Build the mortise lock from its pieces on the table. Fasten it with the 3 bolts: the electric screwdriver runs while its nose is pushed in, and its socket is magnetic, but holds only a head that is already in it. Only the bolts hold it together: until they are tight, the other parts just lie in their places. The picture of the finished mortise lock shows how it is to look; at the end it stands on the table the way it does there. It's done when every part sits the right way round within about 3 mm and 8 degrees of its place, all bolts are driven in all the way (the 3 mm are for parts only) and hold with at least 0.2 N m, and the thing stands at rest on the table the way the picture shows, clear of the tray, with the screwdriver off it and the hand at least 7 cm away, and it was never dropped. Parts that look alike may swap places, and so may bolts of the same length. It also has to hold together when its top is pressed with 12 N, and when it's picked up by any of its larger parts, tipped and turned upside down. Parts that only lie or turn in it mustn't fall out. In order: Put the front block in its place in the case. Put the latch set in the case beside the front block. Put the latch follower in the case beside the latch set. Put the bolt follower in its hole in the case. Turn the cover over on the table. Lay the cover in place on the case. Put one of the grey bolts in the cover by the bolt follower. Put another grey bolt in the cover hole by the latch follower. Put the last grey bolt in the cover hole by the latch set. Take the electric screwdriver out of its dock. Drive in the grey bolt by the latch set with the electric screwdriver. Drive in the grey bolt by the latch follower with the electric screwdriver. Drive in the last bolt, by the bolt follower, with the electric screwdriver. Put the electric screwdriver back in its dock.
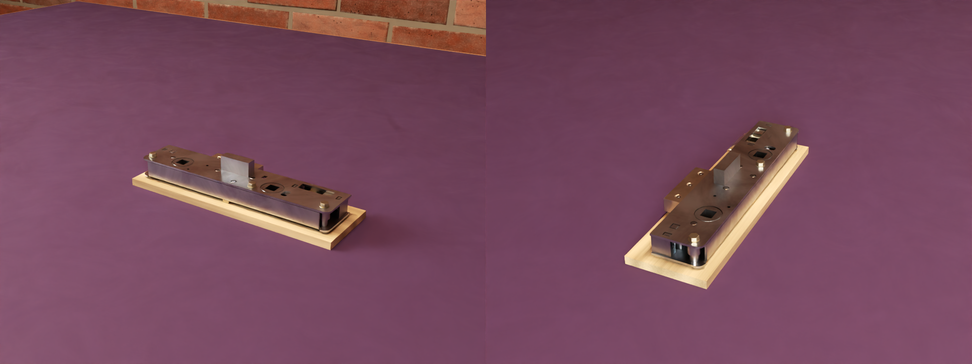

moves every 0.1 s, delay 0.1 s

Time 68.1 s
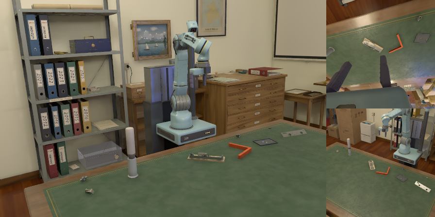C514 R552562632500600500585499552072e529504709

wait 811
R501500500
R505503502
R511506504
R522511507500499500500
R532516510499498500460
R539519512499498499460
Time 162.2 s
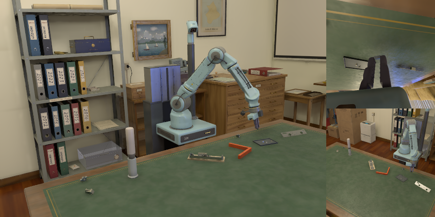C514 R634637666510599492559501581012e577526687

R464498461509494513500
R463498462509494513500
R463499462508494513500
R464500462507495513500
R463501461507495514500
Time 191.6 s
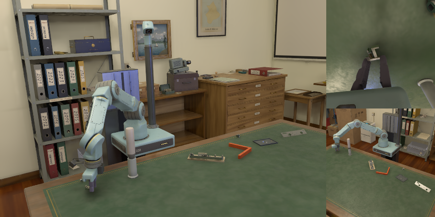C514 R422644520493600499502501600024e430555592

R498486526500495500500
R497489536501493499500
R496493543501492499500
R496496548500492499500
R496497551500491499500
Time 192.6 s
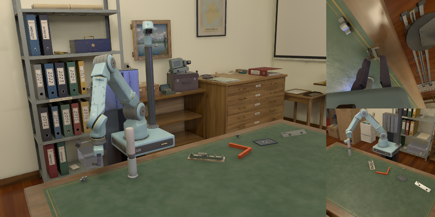C514 R419638567496600499473500596024e423525621

R507498543500491500500
R516497537501492500500
R527498530501492499500
R535499527501491499500
R542500524501491499500
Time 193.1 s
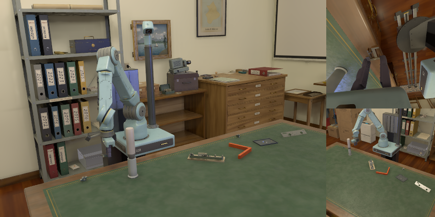C514 R432637588497600498455500589024e429517631

R543500523501491499500
R544500522500491499500
R545500522500491499500
R545500518501491500500
R545500513501491500500
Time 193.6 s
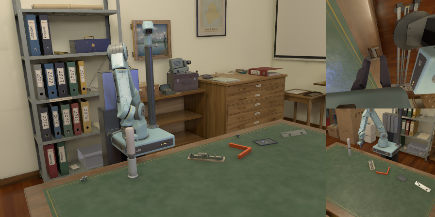C514 R454637598498600499442500581024e442513634

R547501506501491499500
R547501500501491499500
R548501497501491499500
R550501497500492499500
R550501496500492499500
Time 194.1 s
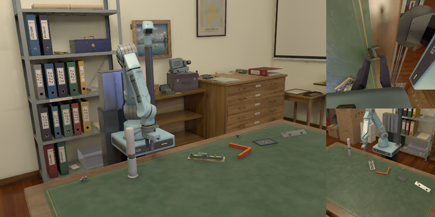C514 R481638599499600500429500570024e455515629

R550501496501491499500
R550501495501491499500
R550500496500491500500
R550500496500491500500
R550501496500491499500
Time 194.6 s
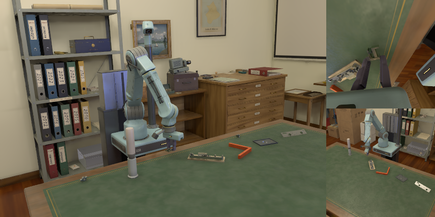C514 R509638597500600501418499557024e468521623

R549501496501491499500
R550500497501490499500
R550500496500491500500
R550501495500491500500
R549501495501491499500
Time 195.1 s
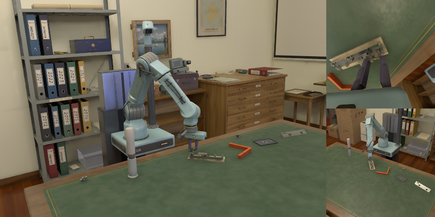C514 R536638594500600502409499542024e483530617

R549501495501491499500
R547502496500491499500
R543503497500492500500
R532505497500494500500
R522508497500496499500
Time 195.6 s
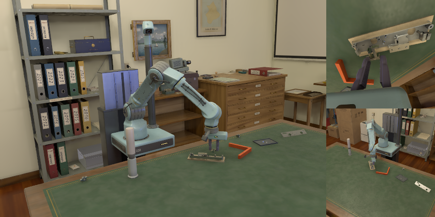C514 R561640592500600504404499526024e497542613

R511508499
R504506500
hold
hold
hold
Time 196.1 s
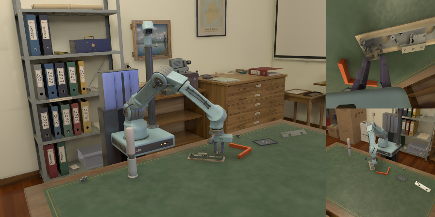C514 R563642592501600504403500526024e499545612

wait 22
R500501500501500501500
R500502500501500502500
R501503500501501503500
R501503500502501504500
R500504500502500504500
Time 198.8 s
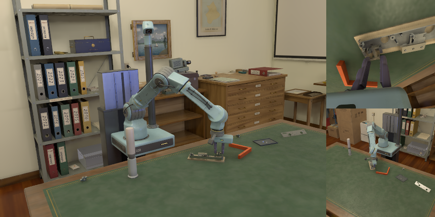C514 R563644592496600507404494527024e501547612

R499506499502500503500
R499506499501500502500
R499505499
R500504500
R500503500
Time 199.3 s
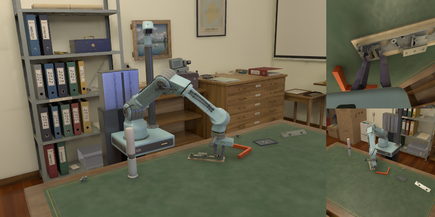C514 R563646591493599508404491527024e503550611

R500502500
R500502501
R500502502
hold
R500502502
R500502501
R500502500
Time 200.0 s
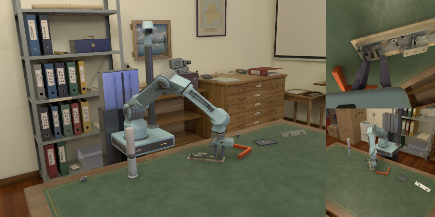C514 R563646592493600507404492527024e503549611

R501502500
R501502500500500499500
R502502500500500497500
R501502500499500495500
R500503501498500494500
R499503501499500495500
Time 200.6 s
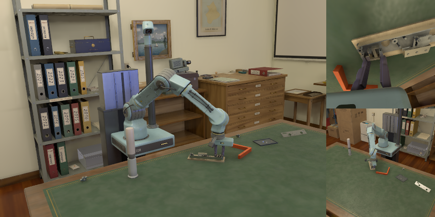C514 R563647592498600505404497527024e501548611

R499502501500500498500
hold
hold
hold
hold
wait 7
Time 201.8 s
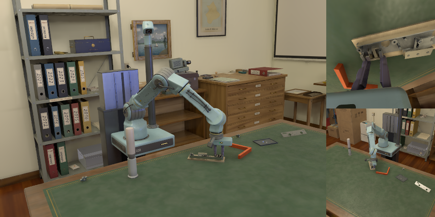C514 R563647592502600505404500527024e500547610

hold
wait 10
R500500500501500501500
R499499499504499504500
R499498499506499507500
R500499499505499505500
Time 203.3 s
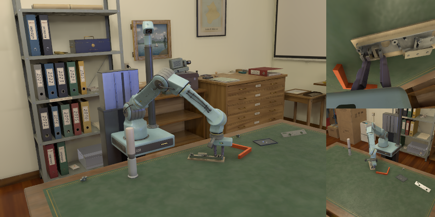C514 R563647592498600509404495526024e501550609

hold
R500501500500500501500
R500501501
hold
R501501502
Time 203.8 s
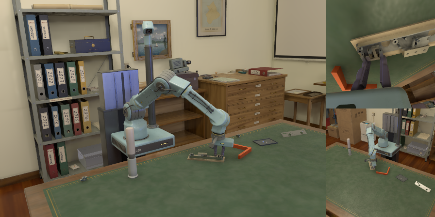C514 R563647592494599511404491525024e502551609

R501501501
R500501500
hold
R501502500500500499500
R502502500500500497500
R502502500499500496500
R501502500498500495500
